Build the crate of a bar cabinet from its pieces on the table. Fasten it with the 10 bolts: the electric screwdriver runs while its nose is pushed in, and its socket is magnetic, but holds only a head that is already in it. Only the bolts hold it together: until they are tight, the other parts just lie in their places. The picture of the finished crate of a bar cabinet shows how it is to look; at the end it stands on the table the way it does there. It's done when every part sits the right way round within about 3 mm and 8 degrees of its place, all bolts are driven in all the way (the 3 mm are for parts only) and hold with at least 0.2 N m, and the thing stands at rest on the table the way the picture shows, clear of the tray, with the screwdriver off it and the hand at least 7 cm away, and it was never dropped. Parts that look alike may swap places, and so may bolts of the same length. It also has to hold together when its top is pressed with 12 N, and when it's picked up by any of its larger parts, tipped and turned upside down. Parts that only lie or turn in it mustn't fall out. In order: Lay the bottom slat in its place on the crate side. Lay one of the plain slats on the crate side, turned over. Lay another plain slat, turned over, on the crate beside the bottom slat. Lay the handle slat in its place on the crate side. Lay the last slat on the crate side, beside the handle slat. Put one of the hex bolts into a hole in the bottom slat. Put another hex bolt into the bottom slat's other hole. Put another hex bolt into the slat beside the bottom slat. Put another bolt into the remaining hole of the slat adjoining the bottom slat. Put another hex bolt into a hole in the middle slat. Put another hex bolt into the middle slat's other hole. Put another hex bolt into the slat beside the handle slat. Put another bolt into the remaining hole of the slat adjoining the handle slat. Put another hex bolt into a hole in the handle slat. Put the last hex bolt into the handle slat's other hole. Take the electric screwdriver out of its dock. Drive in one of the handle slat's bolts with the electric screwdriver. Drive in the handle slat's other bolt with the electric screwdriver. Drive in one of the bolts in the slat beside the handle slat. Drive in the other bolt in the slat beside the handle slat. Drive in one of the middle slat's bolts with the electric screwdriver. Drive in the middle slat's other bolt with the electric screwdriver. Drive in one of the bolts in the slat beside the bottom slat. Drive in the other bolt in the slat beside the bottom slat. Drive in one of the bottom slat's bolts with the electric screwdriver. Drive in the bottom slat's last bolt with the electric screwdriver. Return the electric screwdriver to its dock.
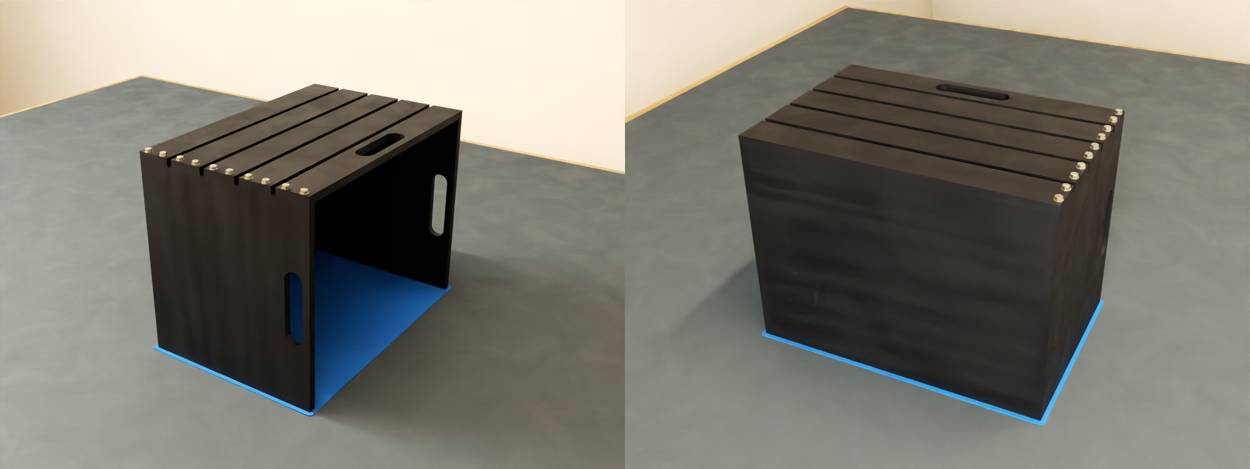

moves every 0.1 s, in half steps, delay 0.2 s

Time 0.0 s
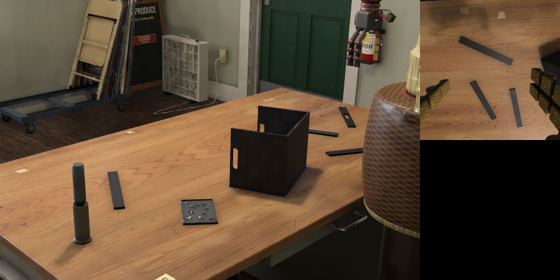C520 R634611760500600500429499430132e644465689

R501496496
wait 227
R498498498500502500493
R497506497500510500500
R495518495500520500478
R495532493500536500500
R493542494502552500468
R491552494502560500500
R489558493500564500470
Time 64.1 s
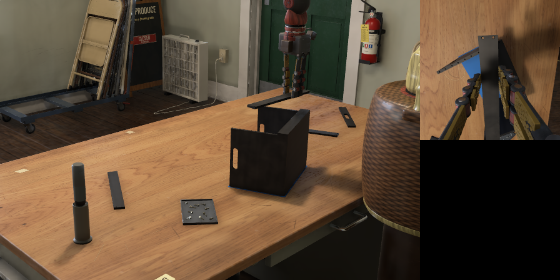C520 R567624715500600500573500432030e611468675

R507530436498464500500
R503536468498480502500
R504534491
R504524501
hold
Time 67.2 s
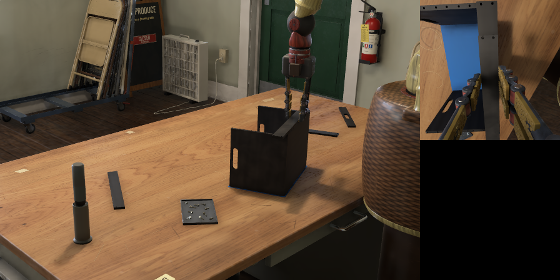C520 R568636697500600500592499461030e604473670

hold
R502496500
R502498500500500500515
R502498500500500500510
hold
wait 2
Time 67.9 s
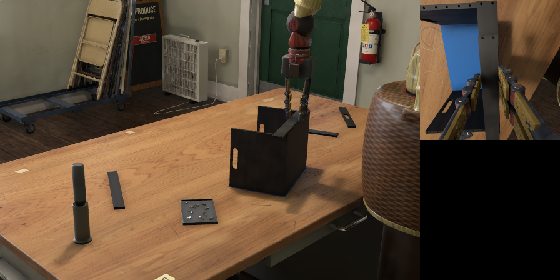C520 R568637697501600499592499461030e604473670

hold
hold
hold
R502488498
R501470496
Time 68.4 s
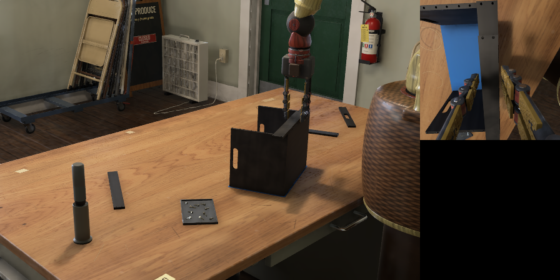C520 R568637697501600500592499461041e604473670

R498458489504504499500
R493456476515514495500
R490462465522524493500e508488438
R487474460526528494500
R487486460528530494500
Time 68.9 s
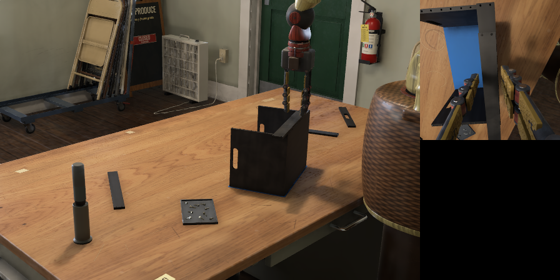C520 R567630695502600504590500457040e607468664

R486492462530530495500
R485496458534534495500
R481494450539538499500
R478492444547540501500
R479492440552540504500
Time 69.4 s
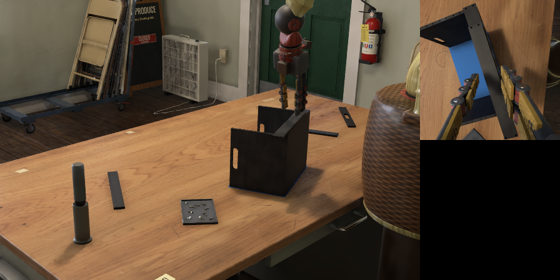C520 R562626683514593533574513433040e604472645

R477496439555540509500
R475500439557538513500
R477504439556536515500
R477508439558534517500
R479512440559530520500e428614422
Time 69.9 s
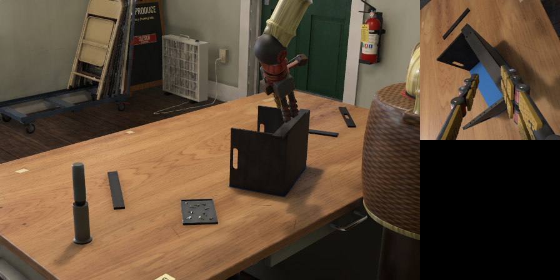C520 R555625667526569568546553428040e588489624

R479514440561526520500
R481514438563522523500
R481512438564516527500
R486524443560512524500
R489540457553510520500e461648454
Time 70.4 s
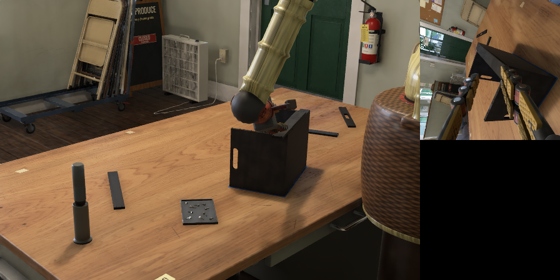C520 R548628652534535587520588457040e574513608

R492552472543506518500
R502552490528502511500
R504536501513502505500
R507520506
R505504503500500502500
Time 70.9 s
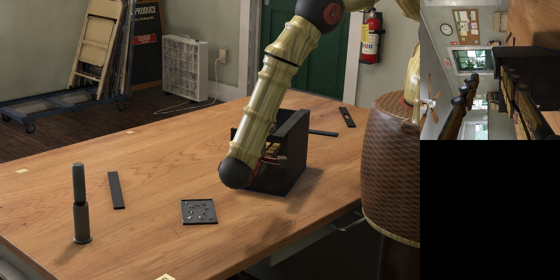C520 R544638641537501593501600499040e565545597

hold
hold
hold
R502498500
R505498507500500500495
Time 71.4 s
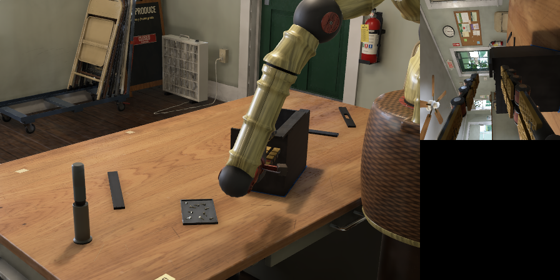C520 R544641641538500593500600500040e565548597

R513498524
R520496539500500500488
R523496551
R523496551
R520496539
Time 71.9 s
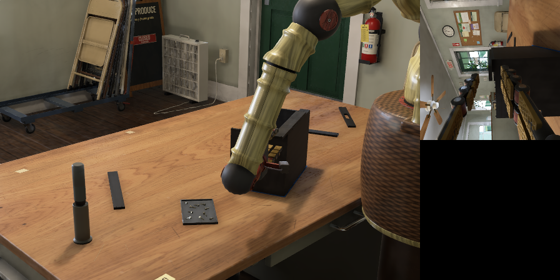C520 R546641647538500593500600500036e564547599

R513494524
R508496510
hold
hold
hold
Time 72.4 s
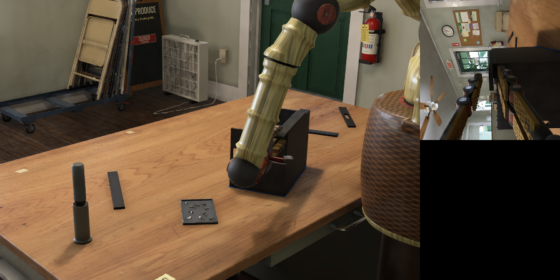C520 R550641655537500593500600500028e564545604

hold
R504496501500500500472
hold
hold
hold
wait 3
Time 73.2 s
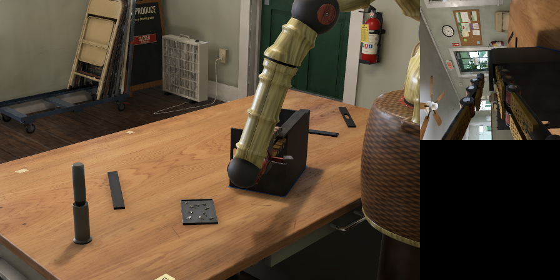C520 R550641655537500593500600500016e564545604

hold
hold
hold
hold
hold
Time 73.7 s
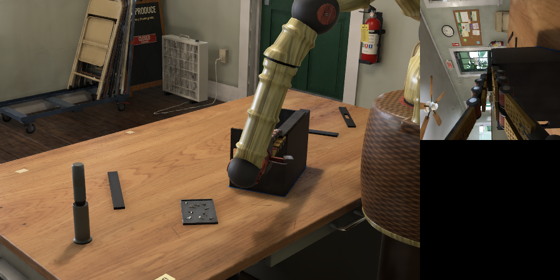C520 R550641655537500593500600500006e564545604

hold
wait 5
R502490498498500498500
R504476499497502493500
R504466499491502477500
R504470501479500448500
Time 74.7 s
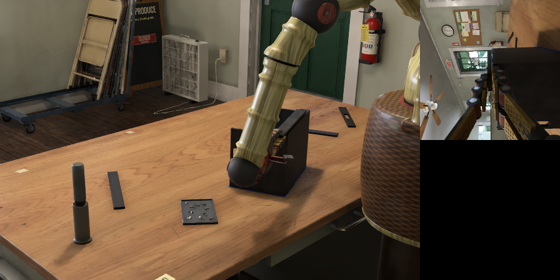C520 R550640655537500593501600499006e564544604

R502478500468500423500
R502484500465500410500
R502488500464500408500
R502494500462500407500
R502496500462500407500
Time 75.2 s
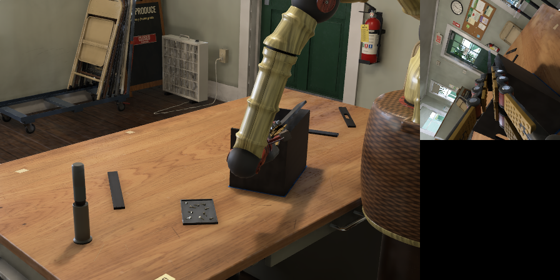C520 R550634655538500592557579477006e564538604

R504496501462500405500
R504496499462500405500
R502498498462500407500
R502498500462500407500
R504496501462500405500
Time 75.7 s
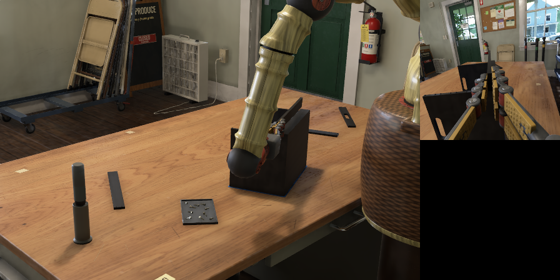C520 R550634655539500592592497461006e561537603

R504496501460500405500
R504498501460500407500
R504504501461500409500
R502512498465500412500
R504518499469500421500
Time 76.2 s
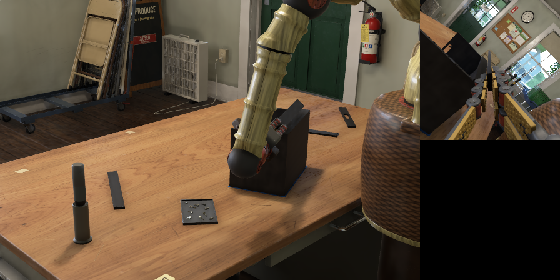C520 R550634655539500592552418478006e558536602

R502516498477500441500
R502508500484500463500
R502502500491500484500
R504498501
hold
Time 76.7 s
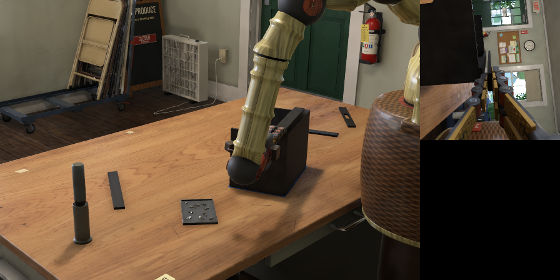C520 R550638655539499592501400499006e556539602

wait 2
R504498501
R504500501
R504504501
R504506501
R504506501
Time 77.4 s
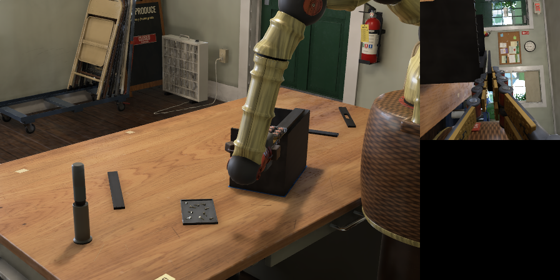C520 R550639655539499592500400499006e556539602

R502506500
R502506498
R504506501
R502496500
hold
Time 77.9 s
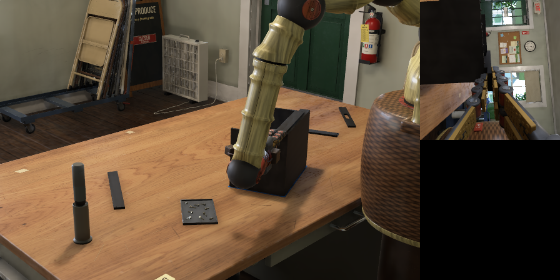C520 R550641655539499592500400499006e555542601

hold
hold
R504496499
hold
hold
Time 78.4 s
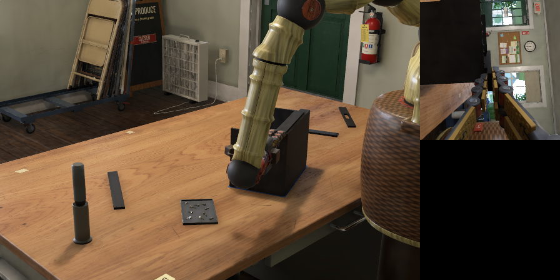C520 R550641655539499592500400499006e555542602

R504498501500500500518
hold
hold
hold
hold
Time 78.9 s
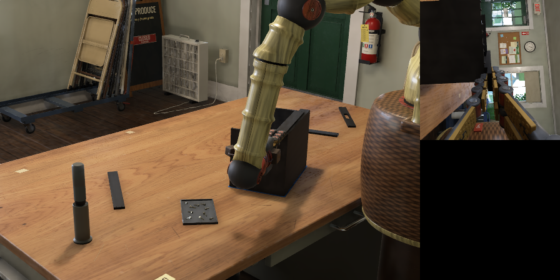C520 R550641655538499592500400499006e556542601

R502496498
hold
hold
hold
R497496487
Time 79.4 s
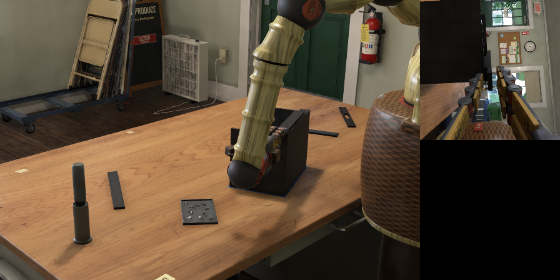C520 R550641655538499592500400499024e556542601

R488494471500500500506
R479486448500500502500
R476476433497500503500
R488454456492502517500
R503432497486504534500
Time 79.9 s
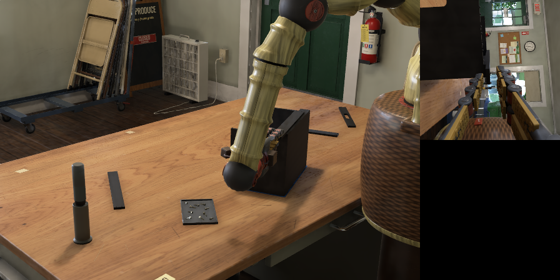C520 R546640647538500592501400499024e556542598

R516436537479506548500
R524456555475510556500
R527472562474516560500
R525478561474518560511
R525478559474522558500
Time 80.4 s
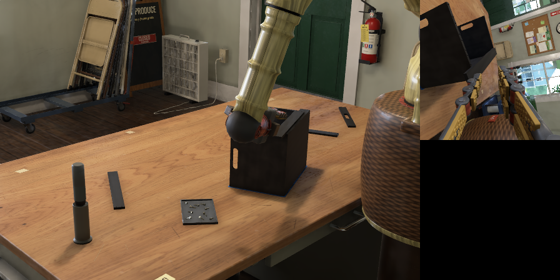C520 R548627651537529588538408515030e565515603

R525476559473526555525
R527476562471528553500
R529476562470530551500
R531482561470534549500
R530488558469538544500
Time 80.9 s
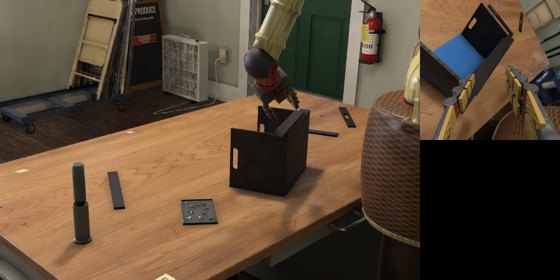C520 R555623667529567568581444520060e583487624

R526490555468540542500
R522490554466540539500
R524492555465542535500
R528492556464544531500
R526492555465544527500
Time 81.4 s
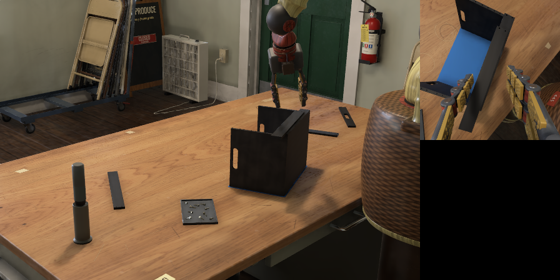C520 R562621683516592535599484497060e606471643

R527492551466540523500
R521494542471532518500
R516494530481522512500
R509496514490512506500
R505496503
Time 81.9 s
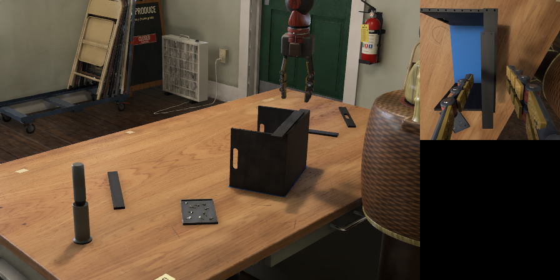C520 R567620696502600502594499465060e617466657

hold
hold
hold
hold
hold
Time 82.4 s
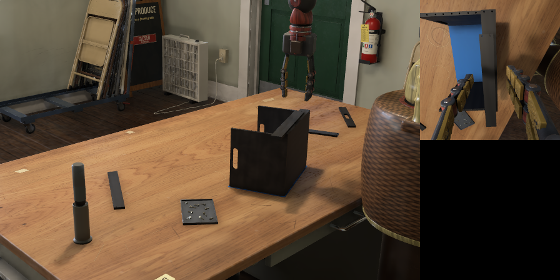C520 R568619697500600500592500462060e618466659

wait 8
R502508500500500500495
R498526502
R495546503500500500486
R496564507
R501564506500498500488
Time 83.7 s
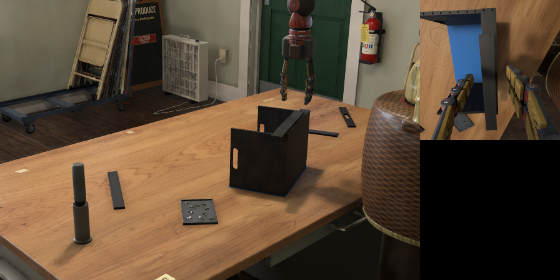C520 R567624697501600500592499462059e616467661

R503548503
R504524499
hold
R504498499
hold
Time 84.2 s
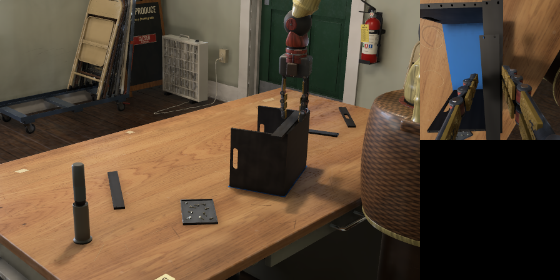C520 R567637698501600499593499463043e607475668

hold
hold
hold
R502496498500500500477
hold
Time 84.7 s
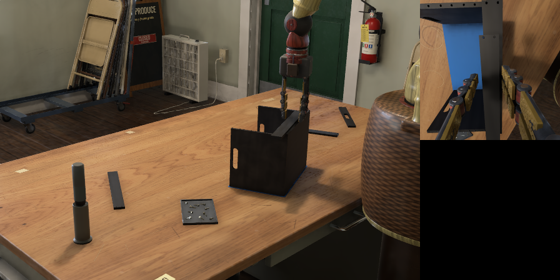C520 R567637698501600499593499463043e607475668

hold
hold
hold
hold
hold
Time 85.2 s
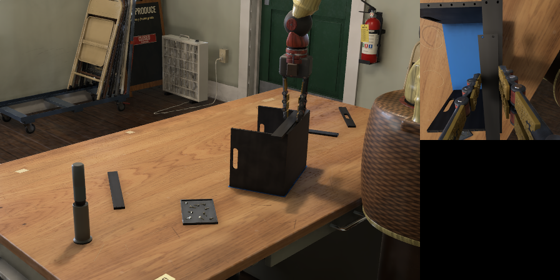C520 R567636698501600499593499463031e607475668

hold
hold
hold
hold
hold
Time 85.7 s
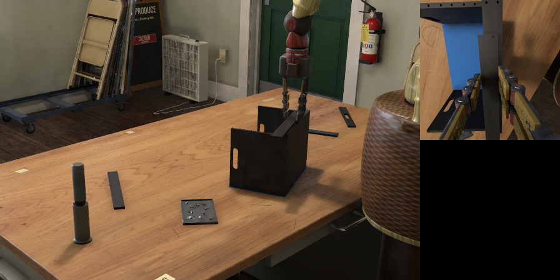C520 R567636698501600499593499463030e607475668

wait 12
R502490500
R502476498
R497458505
R488444518
R473448539500502500500
R458468558
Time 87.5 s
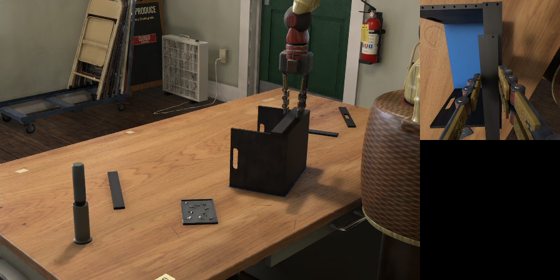C520 R566632698501600500593499463030e609473666

R455500561500502500500
R461526553
R479538530
R494534509
R505522497
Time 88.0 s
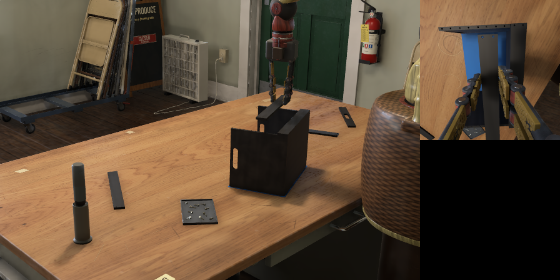C520 R555629712502600499592498461030e604477673

hold
hold
R502496502500502500500
hold
hold
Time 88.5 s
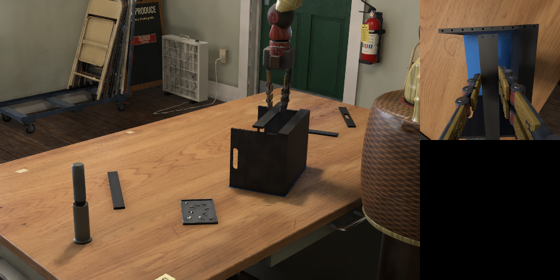C520 R555634712501600500592499461030e602479674

hold
hold
hold
hold
hold
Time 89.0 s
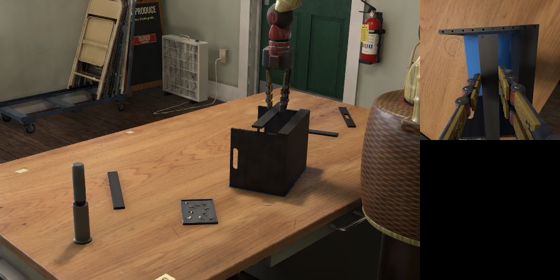C520 R555634712501600500592499461030e602479674

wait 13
R505500503
R508506512500498500500
R509512516
R509514514
R508512508
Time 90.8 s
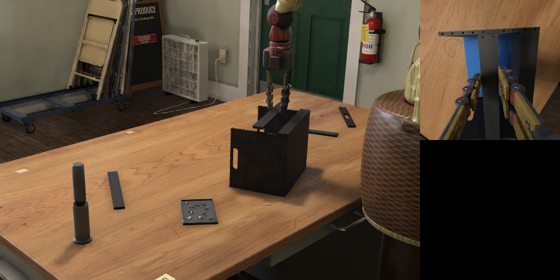C520 R555635714501600500592499461030e602479675

R504508501
hold
R502500498
hold
hold
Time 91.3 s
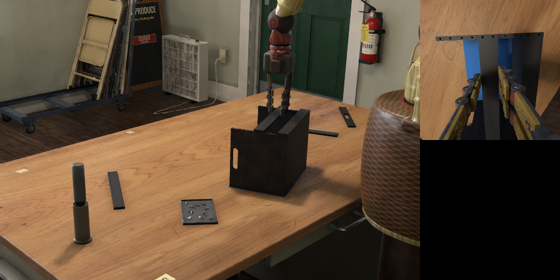C520 R556638715501600500592499462030e601481677

R502496500502500500500
hold
hold
R504498499
hold
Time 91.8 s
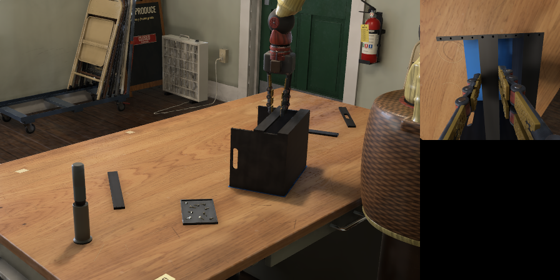C520 R556638715501600500592499462030e601481677

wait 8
R502496498
hold
R502498498
R502500498
hold
